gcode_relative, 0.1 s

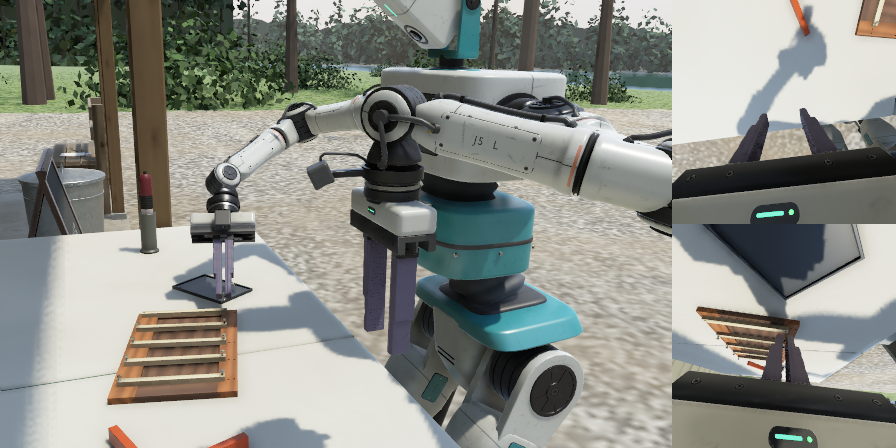R 433 -187 810, 16 69 -71, -97 22 0, 6. L 340 330 938, 0 0 -100, 0 -100 0, 56. Base. Camera 656 948 1257, -36 -90 -26, -93 37 2

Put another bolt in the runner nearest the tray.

T1 G91 G1 X0.0 Y0.4 Z-0.4 A-0.2 B-0.2 C0.1 S0.0
